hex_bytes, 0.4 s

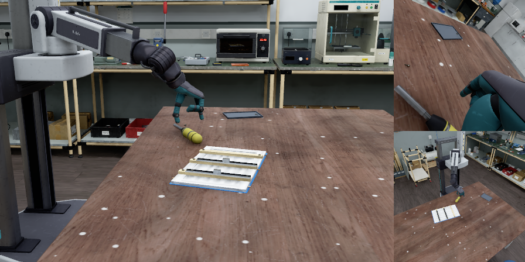R -24 340 1439, -1 100 -3, 87 2 50, 50, tips 15 0 122, 16 94 121, 6 36 87, -9 32 78, -19 32 71. Base. Camera 1165, 0 26 97, 100 0 0

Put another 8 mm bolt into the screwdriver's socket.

B189E180789073652AB1480689D74280176673F800800800800800800800800800800800800
